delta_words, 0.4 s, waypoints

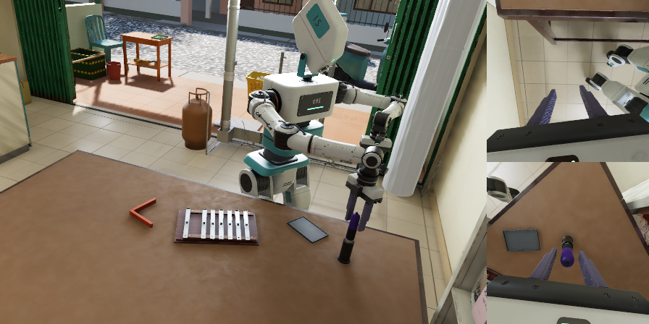R 467 770 1083, 0 100 -1, 44 -1 -90, 56. L 657 795 1537, 1 100 0, -99 1 17, 60. Base. Camera 1703, 4 46 89, 100 -9 0

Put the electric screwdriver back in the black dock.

R up 72 tipaway 0 L away 1 open 1 B500500500
